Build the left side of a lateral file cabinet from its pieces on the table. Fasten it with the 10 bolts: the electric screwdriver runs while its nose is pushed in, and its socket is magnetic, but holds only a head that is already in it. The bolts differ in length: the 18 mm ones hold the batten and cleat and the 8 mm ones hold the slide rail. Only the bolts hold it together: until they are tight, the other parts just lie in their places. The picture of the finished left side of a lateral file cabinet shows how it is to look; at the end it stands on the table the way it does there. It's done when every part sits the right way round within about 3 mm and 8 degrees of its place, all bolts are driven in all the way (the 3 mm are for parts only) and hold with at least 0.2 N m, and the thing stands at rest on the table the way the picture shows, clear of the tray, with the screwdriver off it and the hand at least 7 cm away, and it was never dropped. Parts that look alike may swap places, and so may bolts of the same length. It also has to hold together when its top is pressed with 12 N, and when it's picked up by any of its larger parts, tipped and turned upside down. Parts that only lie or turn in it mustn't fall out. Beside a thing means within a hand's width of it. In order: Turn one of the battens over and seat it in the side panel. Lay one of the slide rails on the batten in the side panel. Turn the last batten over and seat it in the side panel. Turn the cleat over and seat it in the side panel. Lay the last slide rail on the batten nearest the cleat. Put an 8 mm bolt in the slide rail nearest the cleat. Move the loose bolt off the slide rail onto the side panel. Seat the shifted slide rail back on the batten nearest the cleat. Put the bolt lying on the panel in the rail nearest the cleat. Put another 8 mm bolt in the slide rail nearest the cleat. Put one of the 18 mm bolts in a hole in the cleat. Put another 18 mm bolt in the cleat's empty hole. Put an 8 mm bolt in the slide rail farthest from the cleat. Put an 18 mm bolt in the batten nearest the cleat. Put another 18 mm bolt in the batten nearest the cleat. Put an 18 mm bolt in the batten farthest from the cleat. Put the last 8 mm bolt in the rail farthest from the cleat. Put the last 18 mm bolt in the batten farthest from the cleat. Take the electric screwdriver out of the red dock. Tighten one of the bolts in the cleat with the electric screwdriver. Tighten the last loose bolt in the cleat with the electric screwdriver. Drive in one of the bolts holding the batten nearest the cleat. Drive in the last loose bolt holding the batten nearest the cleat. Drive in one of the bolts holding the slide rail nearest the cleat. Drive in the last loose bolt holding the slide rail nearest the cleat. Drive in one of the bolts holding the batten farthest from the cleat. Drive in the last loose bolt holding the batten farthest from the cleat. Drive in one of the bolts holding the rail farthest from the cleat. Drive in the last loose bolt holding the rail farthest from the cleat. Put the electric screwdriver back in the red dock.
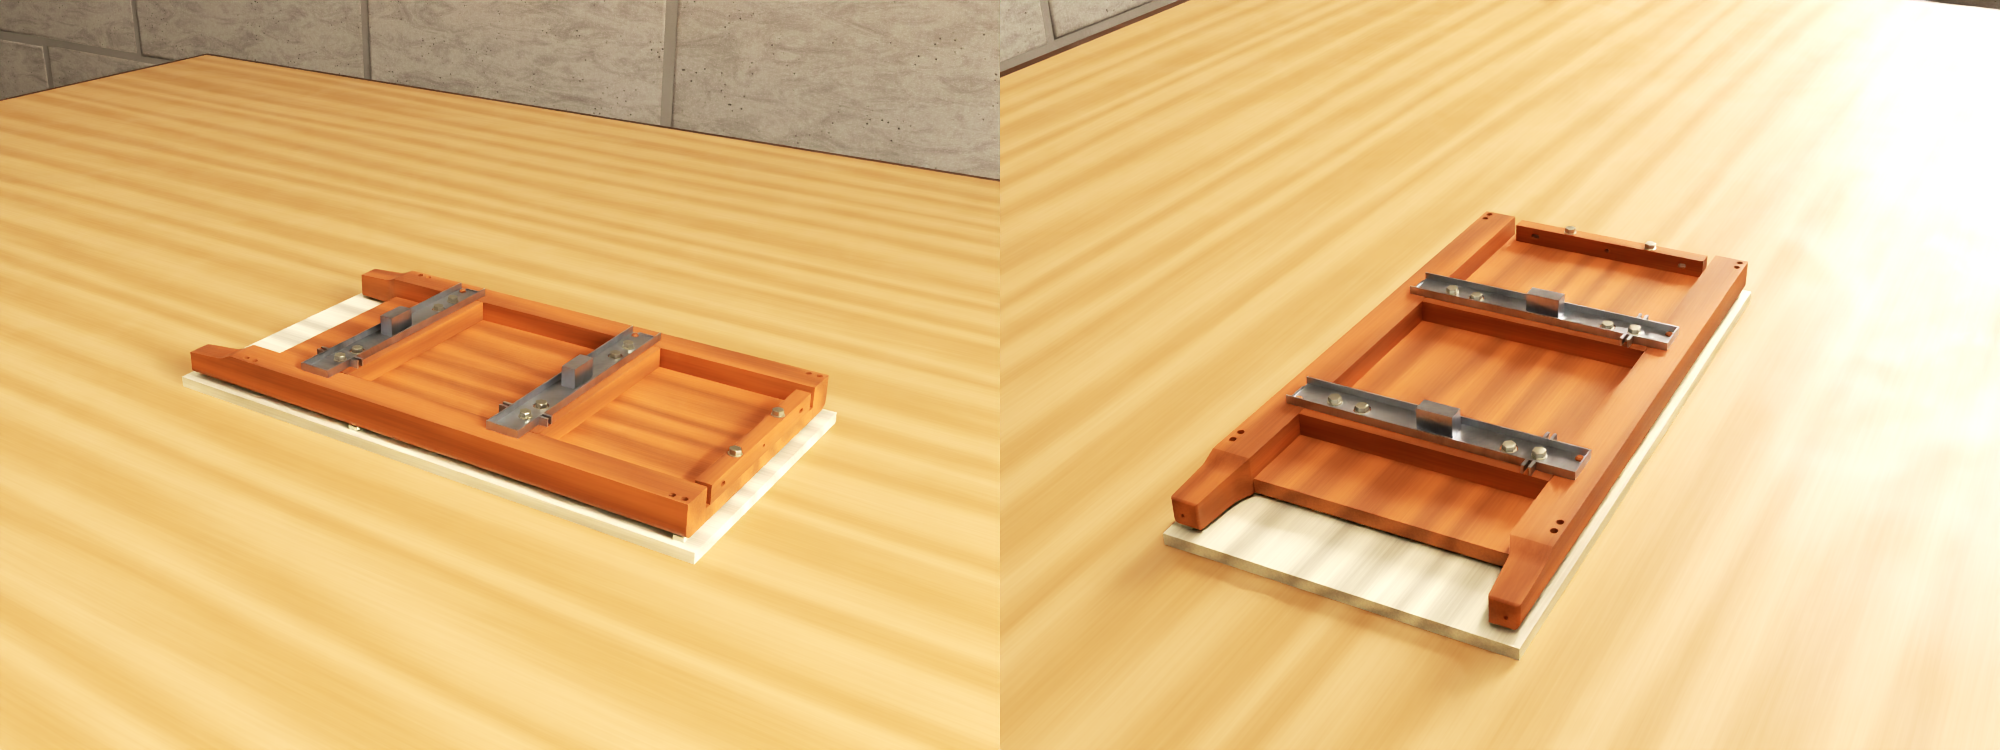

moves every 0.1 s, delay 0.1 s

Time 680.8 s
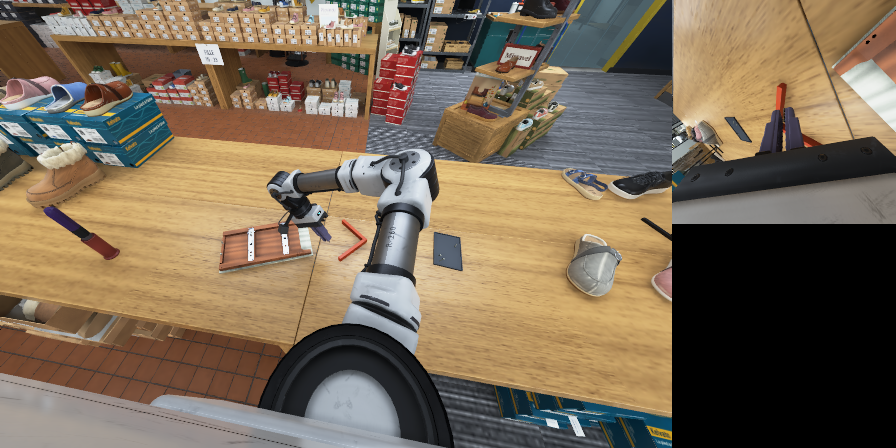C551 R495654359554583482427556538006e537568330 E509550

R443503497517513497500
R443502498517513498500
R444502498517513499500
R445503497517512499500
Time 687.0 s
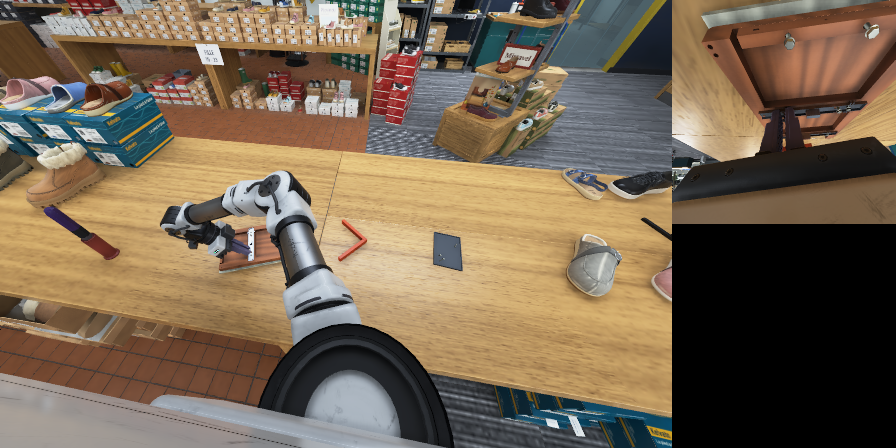C551 R426666354555583512467508594006e476581331 E509550

R500500500500500500505
hold
hold
hold
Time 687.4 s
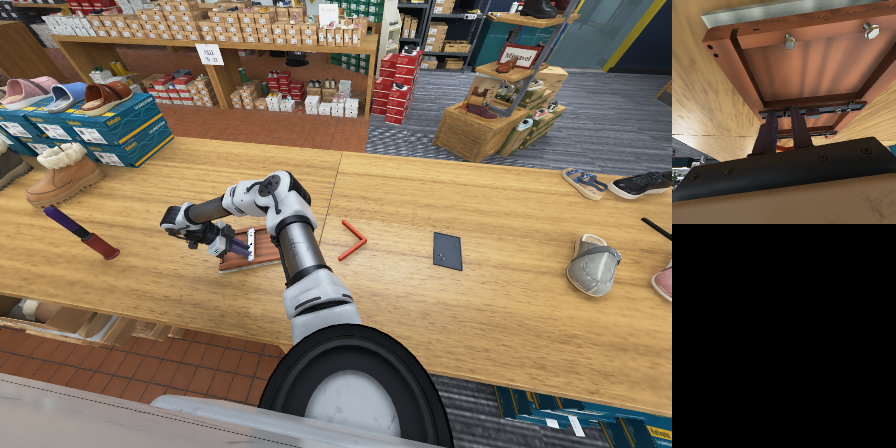C551 R426666354555583512467508594012e476581331 E509550

hold
hold
hold
hold
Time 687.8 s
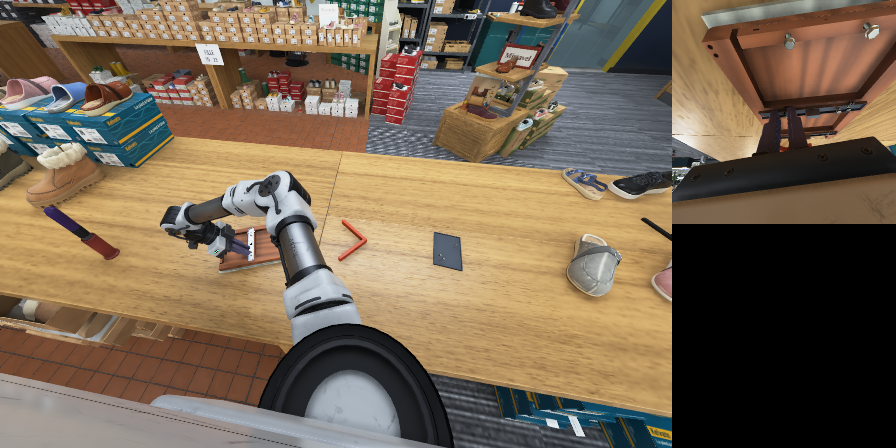C551 R426666354555583512467508594011e476581331 E509550

hold
hold
hold
hold
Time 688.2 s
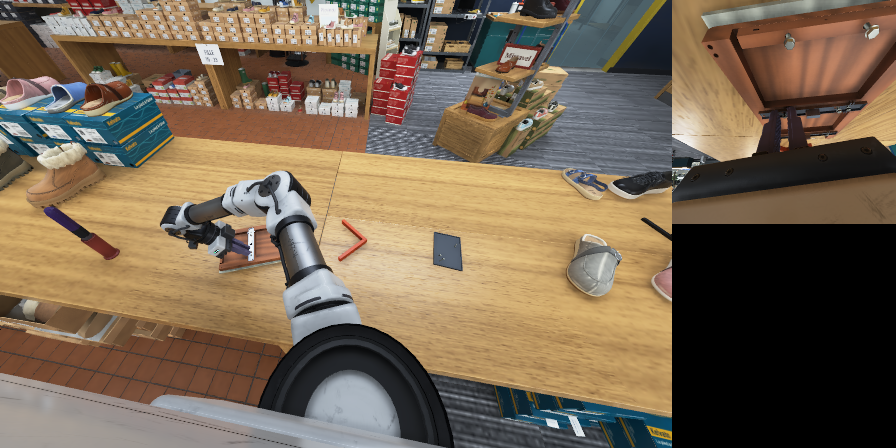C551 R426666354555583512467508594011e476581331 E509550

hold
hold
hold
hold
